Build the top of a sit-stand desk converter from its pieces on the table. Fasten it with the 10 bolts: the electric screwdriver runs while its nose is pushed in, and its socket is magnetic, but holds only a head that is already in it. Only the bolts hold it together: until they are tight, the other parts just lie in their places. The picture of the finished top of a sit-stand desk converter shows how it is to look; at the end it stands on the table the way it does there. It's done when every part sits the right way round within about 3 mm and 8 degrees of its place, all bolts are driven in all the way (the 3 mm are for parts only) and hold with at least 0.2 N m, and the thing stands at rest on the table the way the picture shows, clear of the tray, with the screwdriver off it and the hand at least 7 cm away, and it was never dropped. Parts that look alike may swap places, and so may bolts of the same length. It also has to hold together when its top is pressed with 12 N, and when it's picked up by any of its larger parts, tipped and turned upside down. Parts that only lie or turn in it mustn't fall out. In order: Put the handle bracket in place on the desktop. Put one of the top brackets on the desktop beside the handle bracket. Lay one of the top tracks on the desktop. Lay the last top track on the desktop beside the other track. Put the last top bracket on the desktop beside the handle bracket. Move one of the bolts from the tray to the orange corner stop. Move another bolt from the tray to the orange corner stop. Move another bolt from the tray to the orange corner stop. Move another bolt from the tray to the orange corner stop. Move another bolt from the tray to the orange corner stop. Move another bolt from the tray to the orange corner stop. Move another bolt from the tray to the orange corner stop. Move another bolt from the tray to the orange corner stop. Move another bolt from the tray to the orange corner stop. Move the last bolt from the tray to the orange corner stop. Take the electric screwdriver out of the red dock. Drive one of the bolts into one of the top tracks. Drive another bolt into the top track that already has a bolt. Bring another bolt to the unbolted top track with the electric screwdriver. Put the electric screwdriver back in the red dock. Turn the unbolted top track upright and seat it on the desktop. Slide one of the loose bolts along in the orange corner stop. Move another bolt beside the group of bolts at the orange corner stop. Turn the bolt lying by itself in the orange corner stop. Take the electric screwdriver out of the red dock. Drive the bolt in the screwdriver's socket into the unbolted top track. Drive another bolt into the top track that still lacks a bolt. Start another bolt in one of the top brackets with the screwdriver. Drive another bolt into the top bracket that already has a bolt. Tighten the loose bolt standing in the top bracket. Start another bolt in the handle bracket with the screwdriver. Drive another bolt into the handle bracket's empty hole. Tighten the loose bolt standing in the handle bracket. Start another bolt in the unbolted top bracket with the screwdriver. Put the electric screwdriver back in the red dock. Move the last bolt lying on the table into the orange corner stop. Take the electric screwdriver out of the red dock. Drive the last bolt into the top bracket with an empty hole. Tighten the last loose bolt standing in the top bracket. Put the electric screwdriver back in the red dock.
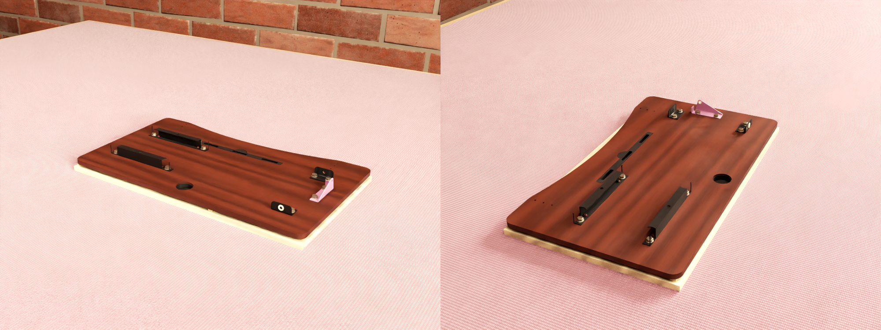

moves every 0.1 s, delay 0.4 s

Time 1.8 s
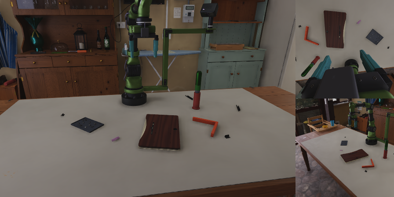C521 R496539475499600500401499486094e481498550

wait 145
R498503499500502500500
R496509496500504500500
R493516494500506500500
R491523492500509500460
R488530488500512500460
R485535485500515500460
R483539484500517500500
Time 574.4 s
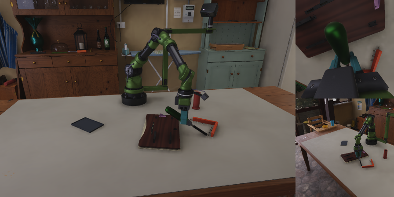C521 R544614461501600499529501596032e517519525

hold
hold
hold
hold
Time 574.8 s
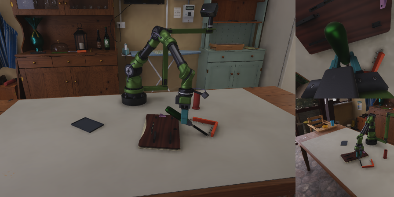C521 R544614461500600492526508596032e517518527

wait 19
R501499501502501500500
R500498501504502499500
R499498500507504498500
R499498500510506497500
R500498501512507496500
R499499501512507496500
R499499501511506497500
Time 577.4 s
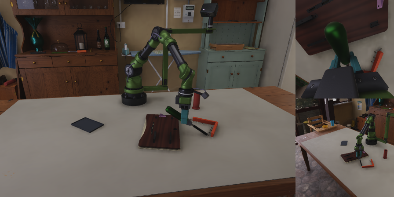C521 R544614461501600496529504596032e517518526

R500499500508505498500
R501500500
R501502500
hold
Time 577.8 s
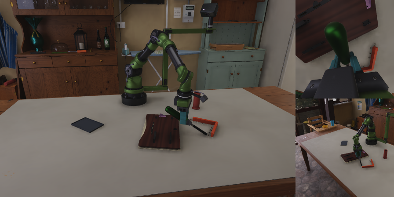C521 R544614462507599513538485591032e515522520

R501500500
hold
hold
Re505502501
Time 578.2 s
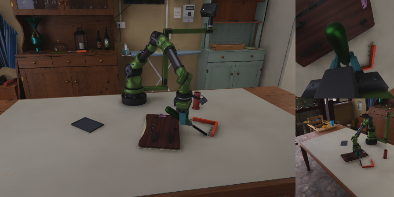C521 R544614462509598518541480589032e515524517

hold
hold
hold
hold
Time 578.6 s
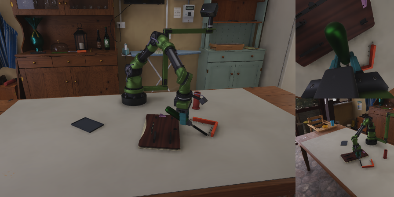C521 R544614462509598518541480589032e515524517

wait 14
R501500500
R502500500
R503500500
R504500500
R503500499
R503500499
R502500499
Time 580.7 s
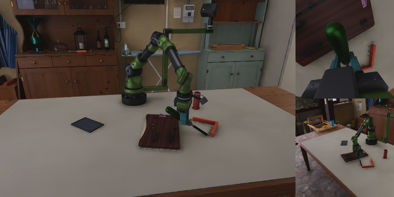C521 R544614462509598517541480589032e516524518

R502499500
hold
R502498500
R501498499
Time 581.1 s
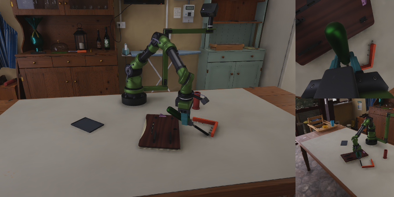C521 R546614461509598518541480589032e516525517

R501498499
hold
R501498500
R501497499
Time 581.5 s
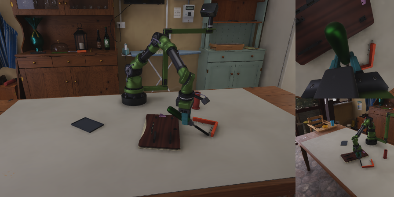C521 R546614461509598518541480589032e517525517

hold
R500499499
R498500501
R496501501
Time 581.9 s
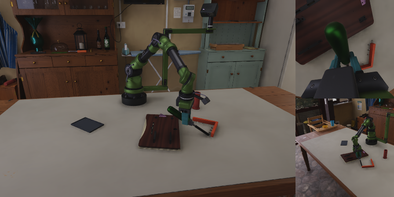C521 R546614461508598518541480589032e517525517

R495500501
R495499501
hold
R499499500
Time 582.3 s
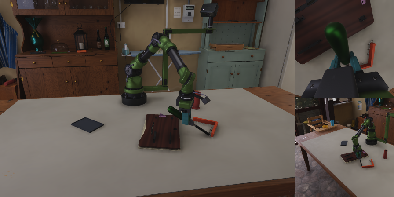C521 R546614461509598518541480589032e517525517

hold
hold
hold
hold
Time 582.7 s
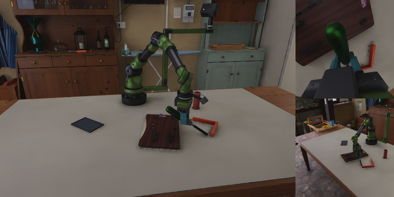C521 R544614462509598518541480589032e516524518

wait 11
R501499503499502501500
R502499505496503502500
R503498506495504502500
R503499506495504502500
R502500503496503501500
R501502501
R501501500
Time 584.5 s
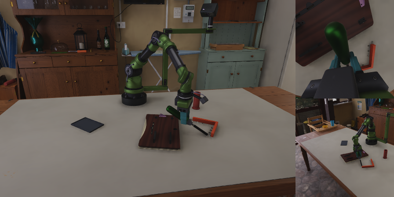C521 R545614463508599515543483589032e517523520

hold
hold
hold
hold
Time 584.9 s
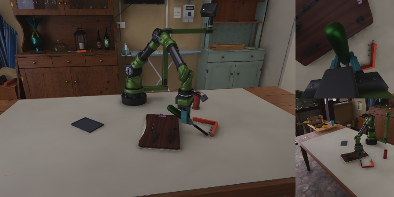C521 R546614464507599509547489587032e518521523

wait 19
R500497501
R499494501
R498493498501498501500
R497494495501497500500
R496495492501495500500
R495496488502491499500
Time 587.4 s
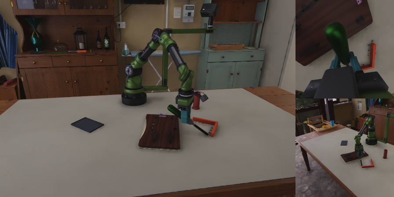C521 R546614465507599509547489587032e518521524

R495498486502490499500
R495499486502490499500
R496498489501492500500
R497498492501495500500
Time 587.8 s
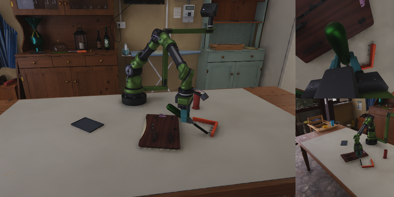C521 R545612462506599511541487590032e517521522

R499499496500497500500
hold
hold
hold
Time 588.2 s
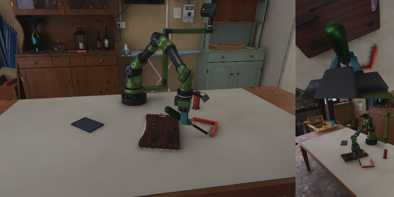C521 R543611457506599515529484595032e515525516

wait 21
R499496501
R498492502
R500492502500500502500
R502494502500501504500
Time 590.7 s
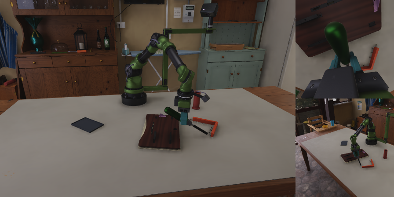C521 R542611456505599515527484595032e515526516

R505493503500502507500
R508492503500504510500
R512491504500505513500
R514491505500505515500
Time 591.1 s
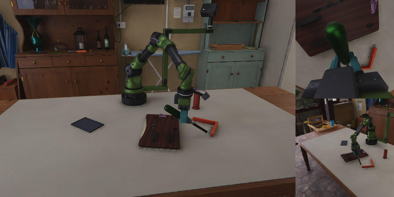C521 R542609457504599515527485595032e515525517

R515490506500505516500
R516490505500506515500
R515492504500506513500
R512495504501505511500
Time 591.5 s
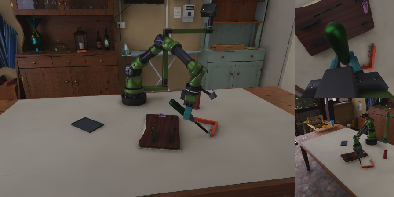C521 R546605458488598515535490593032e521528518

R508498502501503507500
R505499501501502504500
hold
hold
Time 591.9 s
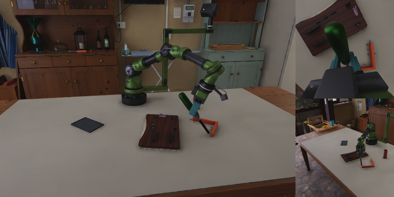C521 R553602460469593517544499590032e529539516

hold
hold
hold
hold
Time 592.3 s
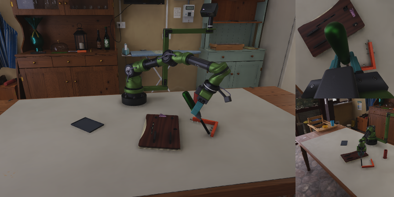C521 R555602461464591519547500588032e531547513

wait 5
R500500500
R501501500
R501503500
R501503500
R500503500
R500502500
R500502500
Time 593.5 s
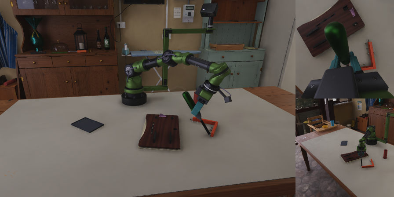C521 R555602461464591519547500588032e531548513

hold
hold
R499500502
R499500503
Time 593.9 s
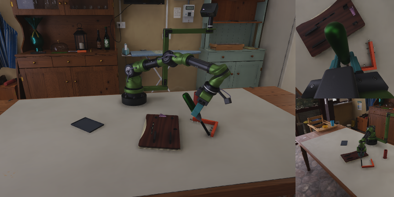C521 R555604460464591519547500588032e531548513

R499500504
R499500504
R499500504
R499500504
